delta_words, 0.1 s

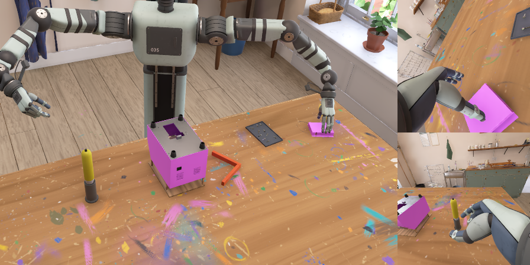R -456 931 1223, 77 62 18, 22 0 -97, 23, tips 13 15 105, 13 63 105, 5 37 62, -8 34 55. L 615 1156 1530, 0 100 0, -2 0 100, 81, tips 12 10 103, 17 -89 104, 3 -90 105, -11 -90 102. Base. Camera 1218, 4 63 78, 100 -7 0

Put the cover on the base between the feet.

R right 0 tipaway 0 open 1t500500500i500499500m500500500r500500500 L right 10 down 3 away 3 ccw 1t500500500i500500500m500501500r500500500 B500500500
